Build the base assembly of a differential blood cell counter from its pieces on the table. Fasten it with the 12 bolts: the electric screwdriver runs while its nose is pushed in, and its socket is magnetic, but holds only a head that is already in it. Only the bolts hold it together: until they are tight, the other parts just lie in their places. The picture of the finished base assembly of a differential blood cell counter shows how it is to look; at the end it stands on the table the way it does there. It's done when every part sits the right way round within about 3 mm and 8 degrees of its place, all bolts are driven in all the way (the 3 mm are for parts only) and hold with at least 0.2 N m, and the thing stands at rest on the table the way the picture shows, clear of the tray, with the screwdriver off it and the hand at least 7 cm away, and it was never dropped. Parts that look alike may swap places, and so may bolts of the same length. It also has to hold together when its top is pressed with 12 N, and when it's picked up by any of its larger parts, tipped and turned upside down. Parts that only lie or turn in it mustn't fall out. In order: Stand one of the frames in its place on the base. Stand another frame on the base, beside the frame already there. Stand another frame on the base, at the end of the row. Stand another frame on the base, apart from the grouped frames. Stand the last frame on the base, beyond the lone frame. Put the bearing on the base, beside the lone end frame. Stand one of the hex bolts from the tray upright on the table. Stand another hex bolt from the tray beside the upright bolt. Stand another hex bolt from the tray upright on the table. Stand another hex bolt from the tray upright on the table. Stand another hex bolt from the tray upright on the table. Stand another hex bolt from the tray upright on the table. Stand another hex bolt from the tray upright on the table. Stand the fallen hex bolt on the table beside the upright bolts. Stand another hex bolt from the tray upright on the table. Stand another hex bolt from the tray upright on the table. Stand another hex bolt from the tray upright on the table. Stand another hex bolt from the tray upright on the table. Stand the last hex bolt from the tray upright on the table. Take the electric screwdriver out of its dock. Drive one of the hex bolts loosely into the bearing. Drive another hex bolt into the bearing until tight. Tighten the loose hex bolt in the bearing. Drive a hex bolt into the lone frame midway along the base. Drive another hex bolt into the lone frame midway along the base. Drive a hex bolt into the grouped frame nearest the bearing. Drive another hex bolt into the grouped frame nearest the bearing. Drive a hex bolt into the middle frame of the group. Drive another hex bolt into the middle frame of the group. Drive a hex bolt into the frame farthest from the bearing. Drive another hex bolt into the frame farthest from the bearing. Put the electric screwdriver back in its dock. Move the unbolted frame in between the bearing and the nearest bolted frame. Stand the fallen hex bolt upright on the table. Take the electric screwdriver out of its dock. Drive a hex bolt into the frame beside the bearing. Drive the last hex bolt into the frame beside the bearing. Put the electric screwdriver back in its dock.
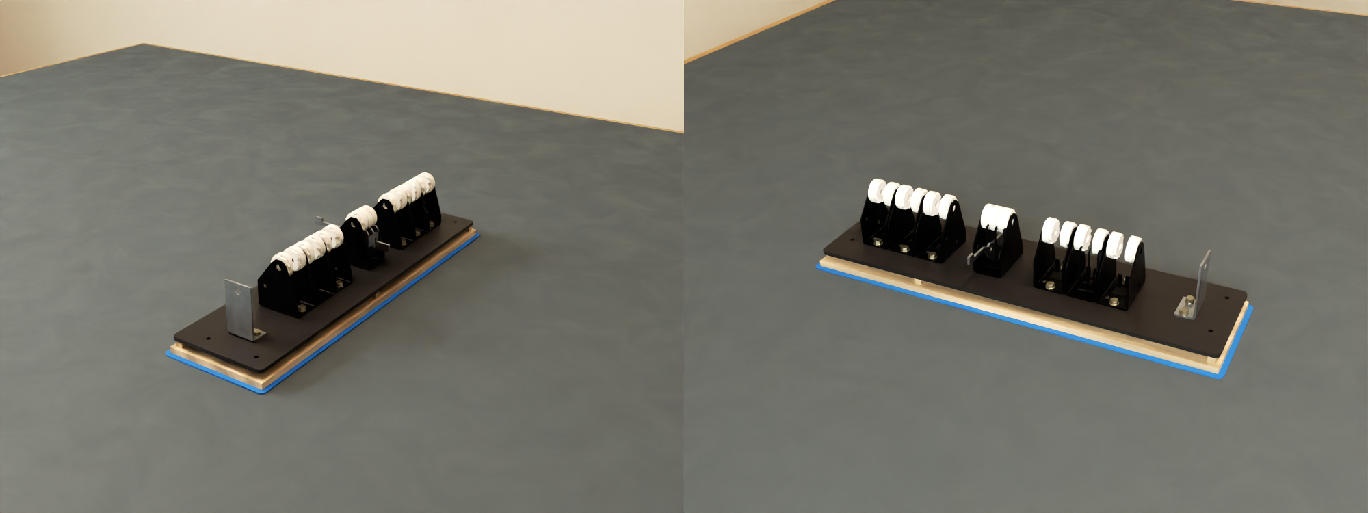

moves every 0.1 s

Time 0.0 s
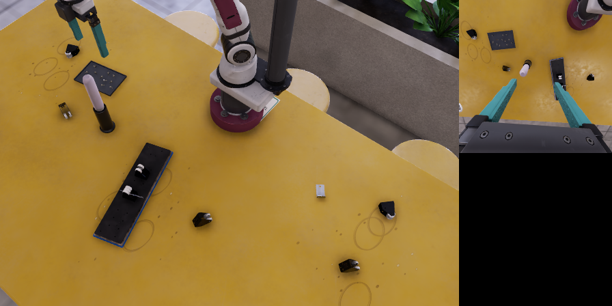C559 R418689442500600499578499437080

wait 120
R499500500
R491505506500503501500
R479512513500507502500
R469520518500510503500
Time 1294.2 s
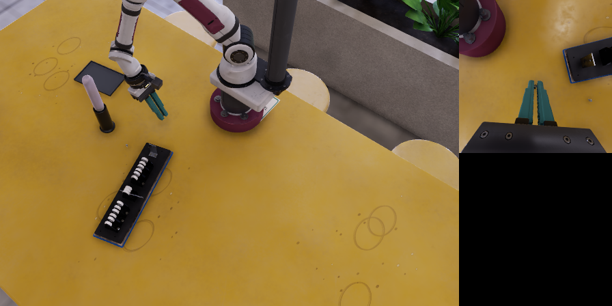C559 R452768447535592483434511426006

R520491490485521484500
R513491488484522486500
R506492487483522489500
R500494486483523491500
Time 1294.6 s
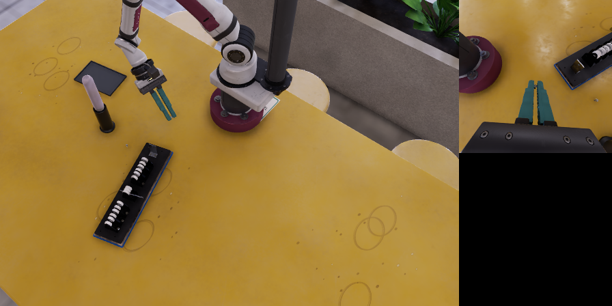C559 R458764443541577451416511446006

R492496486483523493500
R486498487483524495500
R480500491483524498500
R475502495483525500500
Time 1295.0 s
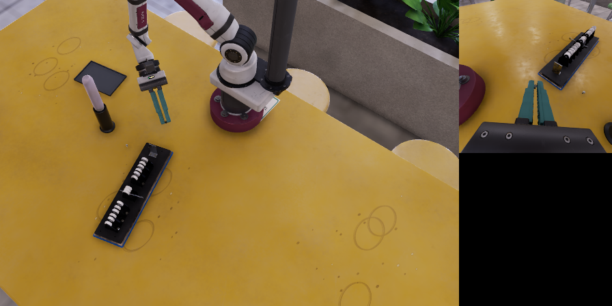C559 R453763438526559423404508474006

R470504500484526502500
R468505504486526503500
R467508512488527504500
R467512518489526505500
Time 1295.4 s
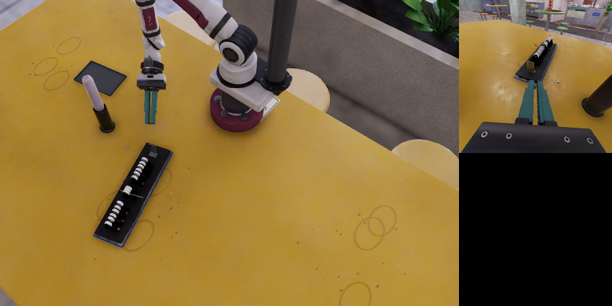C559 R440765439493541409400503509006

R473516518492521505500
R481519513496515503500
R489519507498509502500
R495516503
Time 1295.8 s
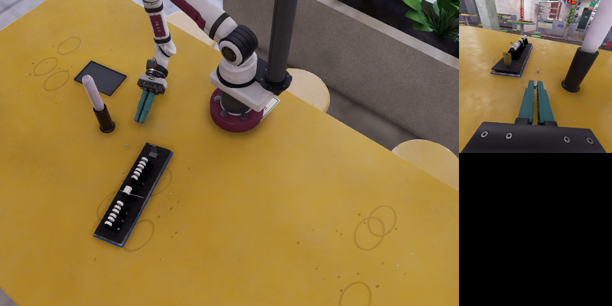C559 R431772445470531410405500532006

R499510501
R499505500
hold
hold
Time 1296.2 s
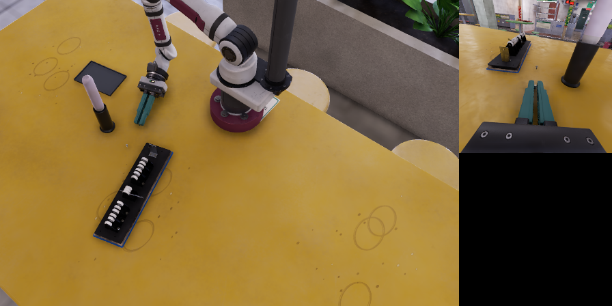C559 R430775445469531410405500532006

hold
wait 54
R500501500500500500514
R500501500500500500507
R500500500
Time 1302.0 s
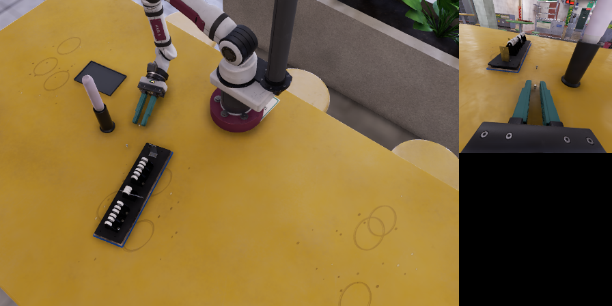C559 R430775445469531410405500532020

hold
hold
hold
R500499501
R501498502
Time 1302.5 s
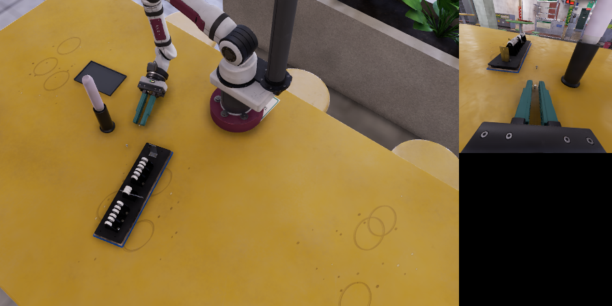C559 R430775446469531410405500532013

R501495504
R502492506
R502487508500499500500
R502482507501498500500
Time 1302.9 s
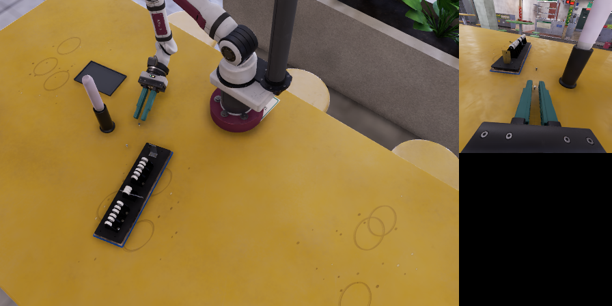C559 R431771448470532410405500532013

R502475505502495501512
R502467500502491502500
R501459496503487503500
R500453495505484504500
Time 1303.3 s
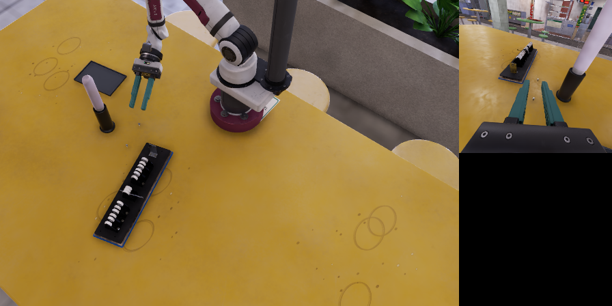C559 R432756448481536409402496519025

R500450495506481505513
R500450495507479505500
R500451496509478506500
R499451498510477506500
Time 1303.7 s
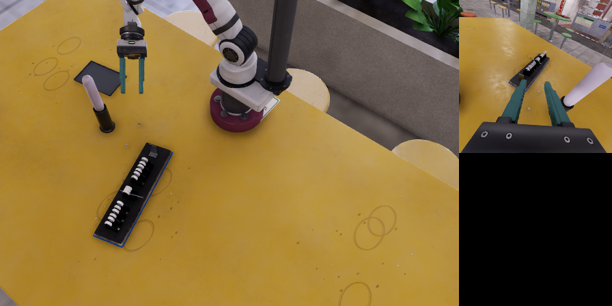C559 R432736446504547412401488489038

R497453499512476506512
R495456499513475507500
R493462499514475508500
R490469500516477508500
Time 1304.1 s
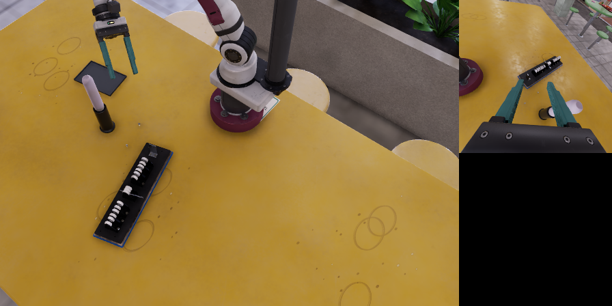C559 R430719446526566429413485454050

R486476501517478509500
R482482502517479511500
R479489501518480512500
R476494501518482513500
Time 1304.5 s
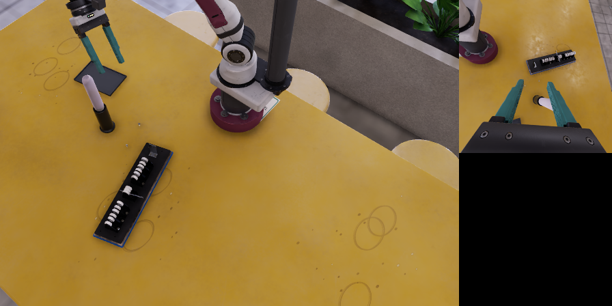C559 R423713447531585458432489427050

R475498499519483515500
R474503497519484517500
R473506495518486518500
R471508493517488519500
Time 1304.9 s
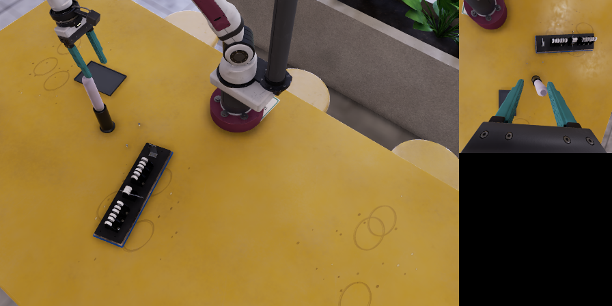C559 R412714446516598487452497413050

R474508493514490518500
R481506494509493514500
R489503497505496508500
hold
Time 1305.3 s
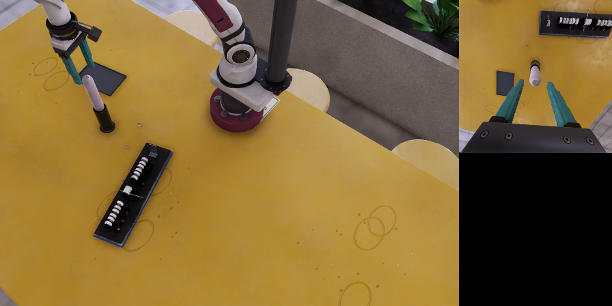C559 R405716444501600500460501408050

hold
R500500499500500501500
hold
hold
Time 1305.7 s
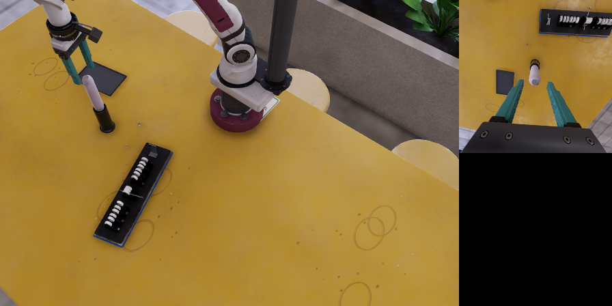C559 R405716444500600501460500408050

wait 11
R500501500
R500507501
R500515502
R501525501
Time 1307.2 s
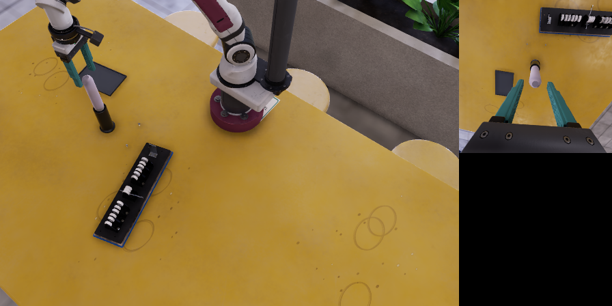C559 R405720444500600501460500408050

R502534500
R501542500
R500545500
R499541500
